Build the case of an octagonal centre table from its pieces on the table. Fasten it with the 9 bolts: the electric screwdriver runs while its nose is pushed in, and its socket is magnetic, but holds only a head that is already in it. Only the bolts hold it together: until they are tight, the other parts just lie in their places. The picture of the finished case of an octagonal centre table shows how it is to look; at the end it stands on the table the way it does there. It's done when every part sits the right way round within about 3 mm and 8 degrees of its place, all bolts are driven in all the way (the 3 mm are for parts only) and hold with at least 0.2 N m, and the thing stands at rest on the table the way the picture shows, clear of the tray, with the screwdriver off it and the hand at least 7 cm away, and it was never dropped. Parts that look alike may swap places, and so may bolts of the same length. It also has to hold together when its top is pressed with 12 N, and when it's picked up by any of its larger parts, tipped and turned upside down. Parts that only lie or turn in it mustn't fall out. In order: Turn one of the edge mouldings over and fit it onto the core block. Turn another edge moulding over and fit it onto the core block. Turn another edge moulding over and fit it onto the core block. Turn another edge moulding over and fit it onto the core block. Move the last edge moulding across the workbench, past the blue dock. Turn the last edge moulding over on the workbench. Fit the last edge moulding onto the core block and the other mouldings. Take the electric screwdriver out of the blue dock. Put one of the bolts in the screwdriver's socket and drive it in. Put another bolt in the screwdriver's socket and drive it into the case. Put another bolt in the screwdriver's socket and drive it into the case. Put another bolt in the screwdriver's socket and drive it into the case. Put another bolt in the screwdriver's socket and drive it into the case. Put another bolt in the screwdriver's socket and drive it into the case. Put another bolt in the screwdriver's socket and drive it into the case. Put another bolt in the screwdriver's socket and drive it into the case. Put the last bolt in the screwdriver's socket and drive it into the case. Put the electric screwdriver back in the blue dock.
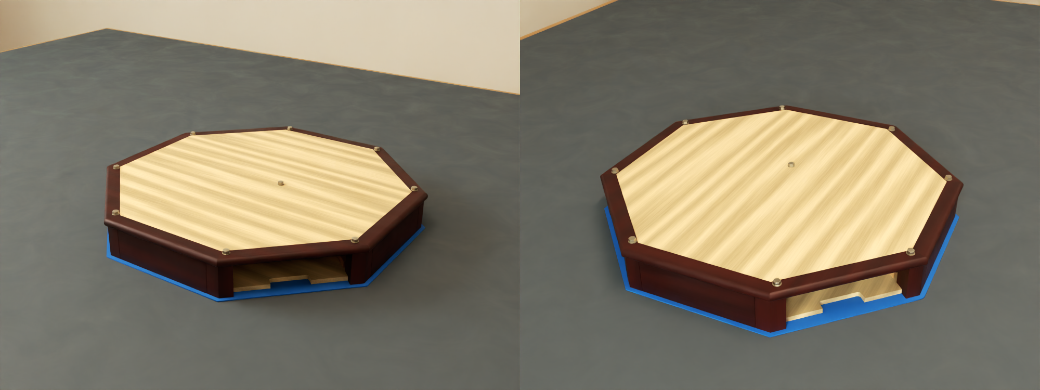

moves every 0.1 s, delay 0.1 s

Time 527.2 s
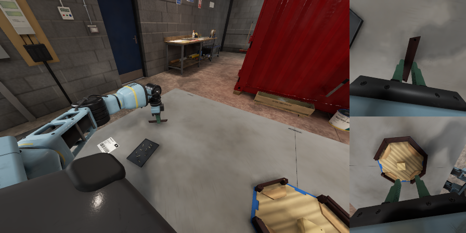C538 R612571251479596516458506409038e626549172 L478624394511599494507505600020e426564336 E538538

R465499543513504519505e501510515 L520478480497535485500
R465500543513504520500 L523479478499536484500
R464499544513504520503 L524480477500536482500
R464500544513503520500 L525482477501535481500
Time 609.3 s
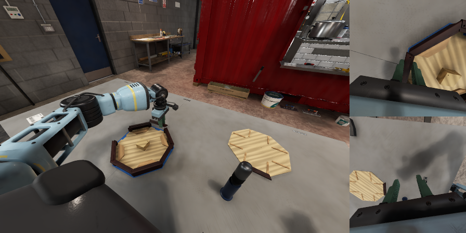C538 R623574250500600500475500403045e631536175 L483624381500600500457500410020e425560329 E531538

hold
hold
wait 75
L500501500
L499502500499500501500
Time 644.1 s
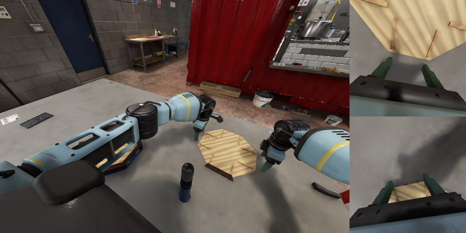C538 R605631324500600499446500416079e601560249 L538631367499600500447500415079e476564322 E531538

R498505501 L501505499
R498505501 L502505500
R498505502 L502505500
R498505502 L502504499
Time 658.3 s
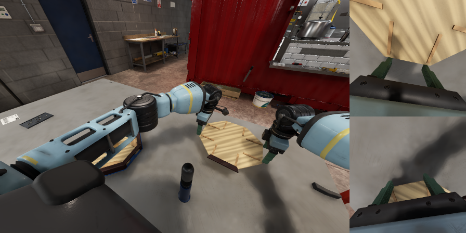C538 R603613326503600498446500416080e600549250 L540612366496600502446500416079e476554324 E531538

R487458506 L511458492
R487458507 L511458491
R487459507 L512459491
R487459506 L512458491
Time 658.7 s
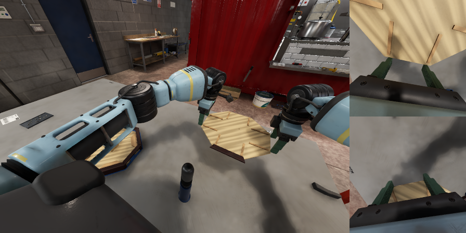C538 R603595326503600498447499415080e600540250 L539595366496600502447500415079e476545324 E531538

R487460505 L512460490
R487463505 L512463491
R487467505 L512468491
R487473505 L512473492
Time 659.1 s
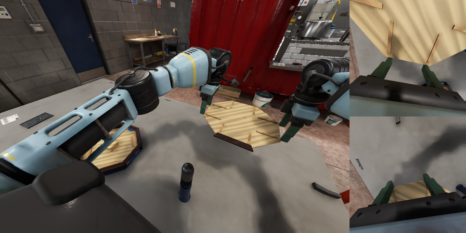C538 R603579326503600498446499416080e597533251 L539579366496600502447499415079e479537322 E531538

R488479505 L512478492498500496500
R488485506 L512484491
R488490506 L512490491
R488494506
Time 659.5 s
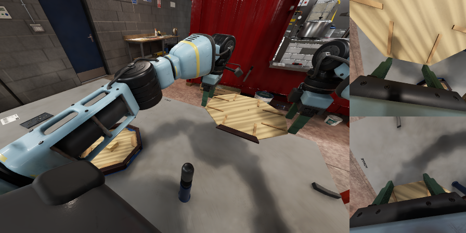C538 R603571325503600498446499416080e596529251 L540571366497600501446499416079e480533320 E531538

hold
hold
hold
R487499505
hold
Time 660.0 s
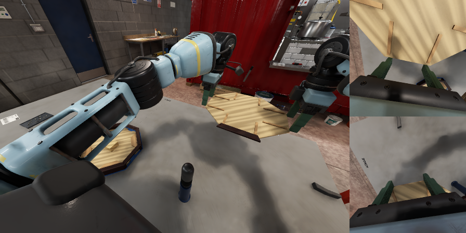C538 R603570325503600498446499416080e596529251 L540571366497600501446499416079e480533320 E531538

L511498492
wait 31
B498501500
B492503500
B485505500
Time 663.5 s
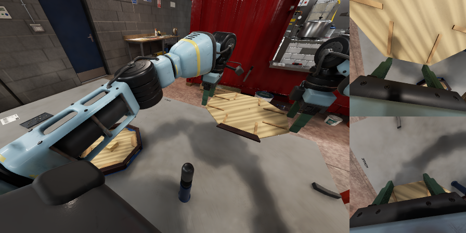C539 R603570325502600498446499416080e595529250 L539571366497600501446499416079e479533319 E531538

B478508500
B471511500
B465513500
B459515500
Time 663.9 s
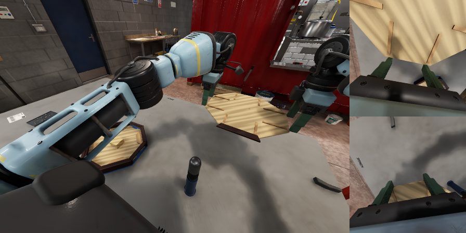C539 R603570325502600498446499416080e594529249 L540571366497600501446499416079e478533318 E531538

B454517500
B449519499
B445520499
B441521500
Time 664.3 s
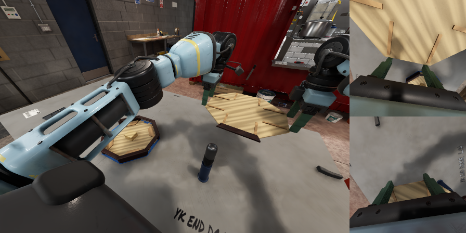C538 R603570325502600498446499416080e593529248 L540571366497600501446499416079e478533318 E531538

B439522500
B436524500
B435524500
B434524499
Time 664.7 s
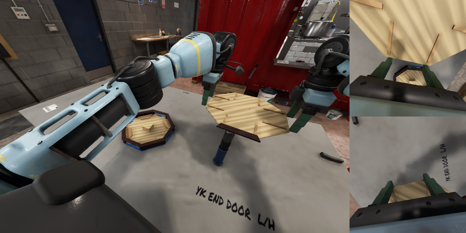C538 R603570325502600498446499416080e592529248 L540571366497600501446499416079e477533317 E531538

B435524499
B435524500
B437523500
B439523500
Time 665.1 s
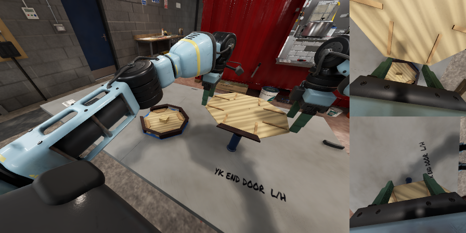C538 R603570325502600498446499416080e593529249 L540571366497600501446499416079e478533318 E531538

B442522500
B446520500
B450518499
B455516499
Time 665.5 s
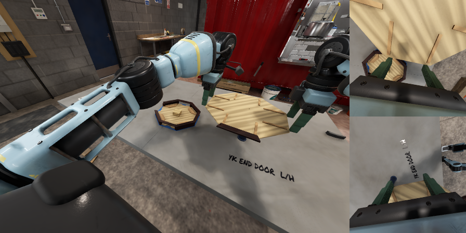C538 R603570325503600498446500416080e594529249 L540570366497600501446500416079e479533318 E531538

B460514500
B466513500
B473510500
B479508500
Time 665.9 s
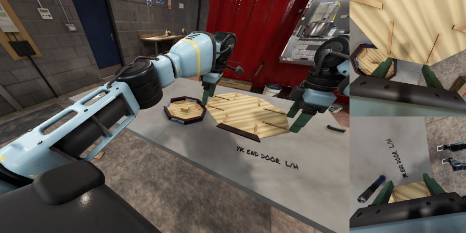C538 R603570325503600498446500416080e595529250 L540570366497600502446500416079e480533320 E531538

B486505500
B493502500
hold
hold
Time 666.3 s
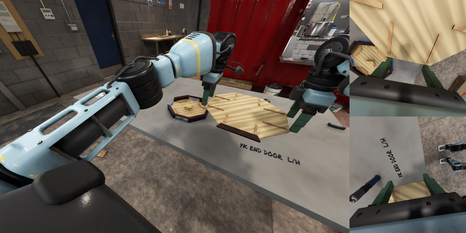C538 R603570325503600498446500416080e596529251 L540570366497600502446500416079e481533320 E531538

hold
hold
hold
hold
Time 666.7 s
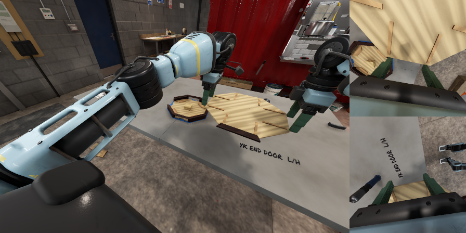C538 R603570325503600498446499416080e596529251 L540571366497600501446499416079e480533320 E531538

hold
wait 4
E495502
E474509
E443520
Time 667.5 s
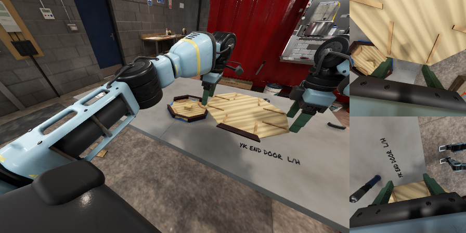C539 R602570327503600498447499415080e595529252 L538570366497600501447499415079e479533320 E530539

E412531
E393537
E394537
E414530
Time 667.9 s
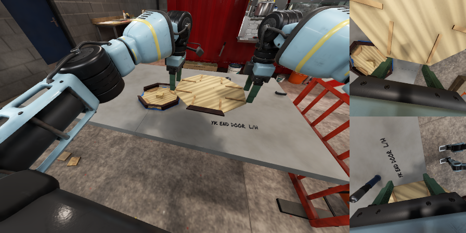C546 R559567357503600499482499402080e580526285 L485568371496600500482499402079e447530306 E509546

E448518
hold
hold
hold
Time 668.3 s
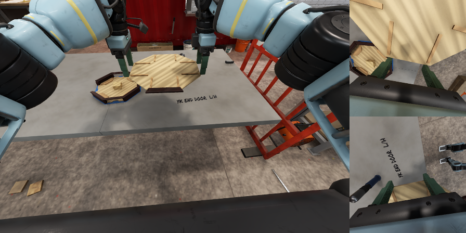C551 R528566368503600500505499400080e565525303 L453566364496600499505499400079e431528292 E495551

hold
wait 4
R487500498
R488502496 L516501498
R490506495500499504500 L518505496500499496500
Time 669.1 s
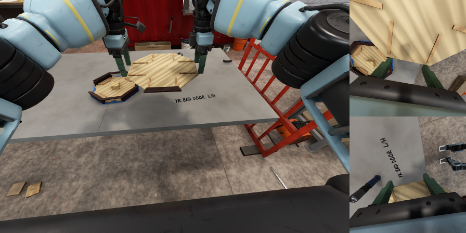C551 R527566368503600500506499400080e566525303 L452566363496600499506499400079e430529292 E495551

R492510495500498504500 L521509493500498496500
R494514494500497504500 L523514489501496496500
R496520493500496504500 L525520486501496496500
R499527493499495505500 L527525484501495496500
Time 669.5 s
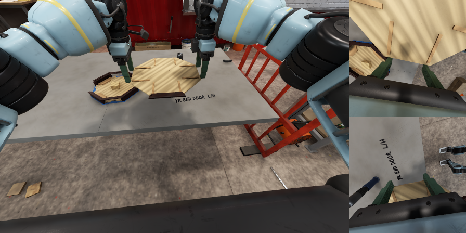C551 R531573366504600500510500400080e573528304 L456573359496600499510500401079e424533292 E495551

R501532492499495505500 L530530483500495496500
R502534491499495504500 L530535482501495495500
R500536492499495504500 L528538483501495495500
R497539492499496504500 L526539486501496496500
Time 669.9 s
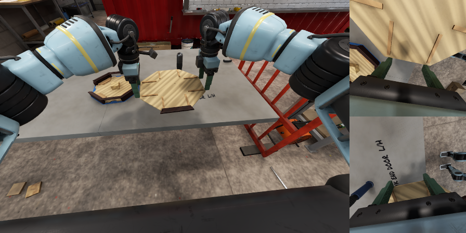C551 R537588364503600500517500402080e582535303 L463588351497600499518499402079e418542291 E495551

R495542492499497504500 L523540488501496496500
R493542493499497504500 L521541491
R492540494499498504500 L518541493501498495500
R491538494499498504500 L517538494501498496500
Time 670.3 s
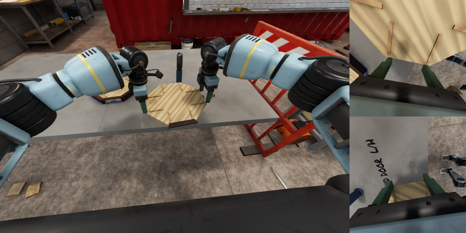C551 R540606363504600500521499402080e586544303 L467607347497600498522499402079e417552290 E495551

R489536495 L516534497
R488534496 L515532499501499496500
R487529496 L513527500
R487523496 L513521501
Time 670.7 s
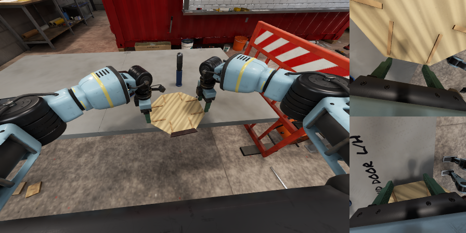C551 R541621362504600500522499403080e585552303 L468622345496600498523499403079e418559289 E495551

R487518496 L513516501
R487514496 L513512500
R486509497 L512507501
R486506497 L512504501
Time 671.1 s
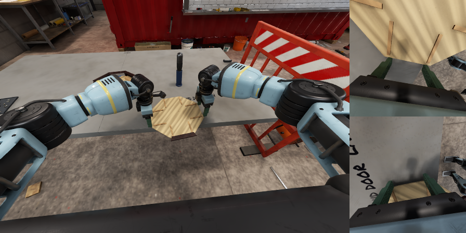C551 R541627362504600500523499403080e584555303 L468628345496600498523499403079e419562289 E495551

hold
L513498501
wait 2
R487500497 L513498501
hold
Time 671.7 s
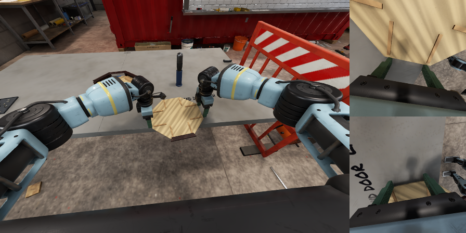C551 R541628362504600500523499403080e584556303 L468629345496600498523499403079e419563289 E495551

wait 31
R486499496
hold
R486499495 L513497500
R486499493 L513497498
R486500492 L513498497
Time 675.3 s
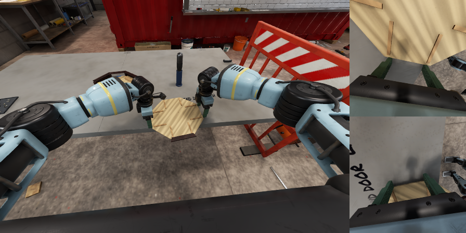C551 R541629362504600500523499403079e585556302 L468629345496600498523499403079e419563289 E495551

R486500492 L513498497
R486501492 L513498498
R486501493 L513499499
R486501495 L513500500
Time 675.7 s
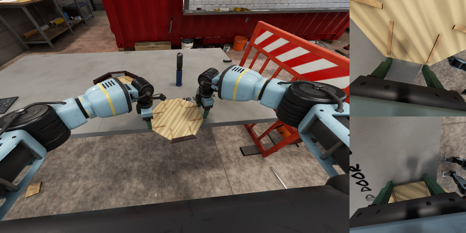C551 R541629360504600500522499402079e586556302 L468630343496600498522499403079e418563288 E495551

R486502496 L513500500
R500499500500500500500 L500500500500500500500
R500498500
hold
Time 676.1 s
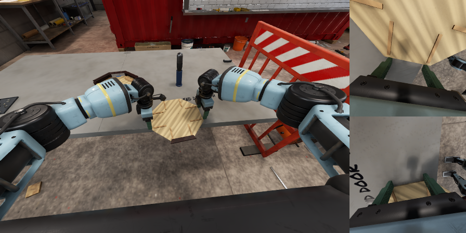C551 R541629360505600501523500403079e586556302 L467630343495600498522500402079e418563288 E495551

hold
hold
hold
hold
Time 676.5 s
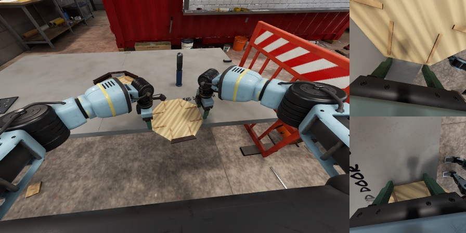C551 R541629360504600501522500402079e586556302 L468630343496600498522499402079e418563288 E495551

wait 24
R500499500
R501499500 L500499500
R502499501
R502498501 L499498500
R503496501 L498498499
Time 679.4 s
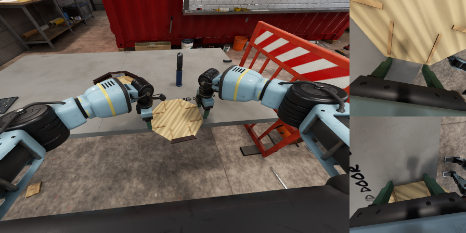C551 R541629360504600501522500402079e587555302 L468629343496600498522499402079e417563288 E495551

R503494501 L497498499
R503490501 L496497499
R504486500 L496494499
R505480499 L497491499
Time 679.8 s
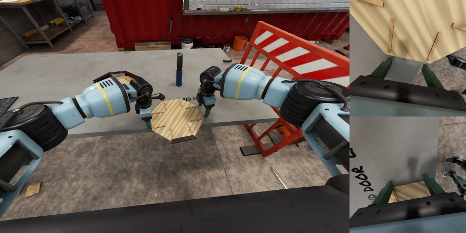C551 R543625361504600501522500402079e589553302 L466628343496600498522499403079e415562288 E495551

R505474499500499500500 L497489500
R505469498 L497485500
R506465495499499500500 L498481498500500500496
R509460491499498501500 L499478495500501500500
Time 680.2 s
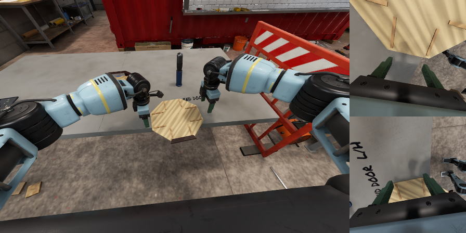C551 R545613360504600501523500403079e593547301 L465622343496600499522499402078e413559288 E495551

R512457488500497501500 L498476492500501500493
R515457484500497500500 L498473489500501499500
R517458482499497500500 L498471485500502499492
R520460479499497501500 L496472480499503499500
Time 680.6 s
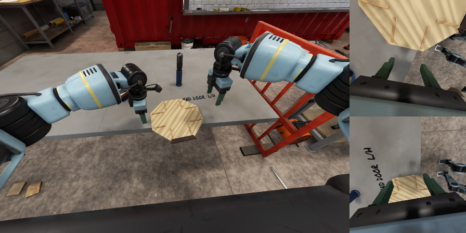C551 R551594354503600501527500404079e603538297 L464611339497600499521500402061e408553287 E495551

R524463475 L496474476499503499493
R528467472499498501500e531484478 L496477471500502499500
R530471471499497501500 L495480469500502500495e480492490
R531477470499497500500e532492474 L495484467500503499500
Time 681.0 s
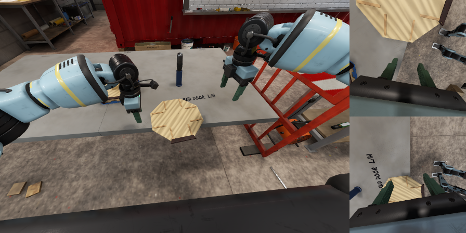C551 R562580344501600501531500405079e617534288 L462601328498600500517500401048e399550283 E495551

R533486468499497500500 L495491463499503499497e480501489
R533483469500497501500e531496468 L496489466500502499500
R535491468498498500500 L495498464498502500500
R530489474499498500500 L496496471500502499500
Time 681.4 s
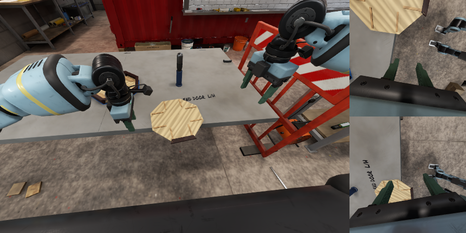C551 R576572329501600501535500406079e631532274 L460596312499600500513500401045e391548277 E495551

R524497478499498500500 L497502476499502499500
R516497485 L498501484
R510499491 L498501489
R504500496
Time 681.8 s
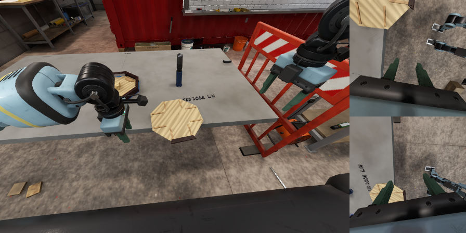C551 R586570321500600500537500407079e637534266 L459596303500600499510499401045e387549274 E495551

R501500499 L500500499
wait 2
L500500500
hold
R500500500500499501500
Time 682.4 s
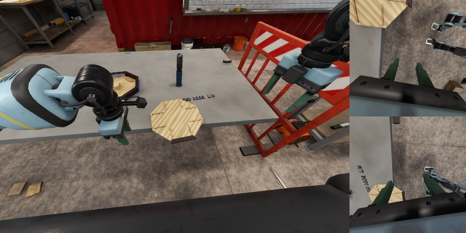C551 R586570320500600500537500407079e637534265 L459596302500600499510499401045e387549274 E495551

hold
R500500500500500500500
hold
hold
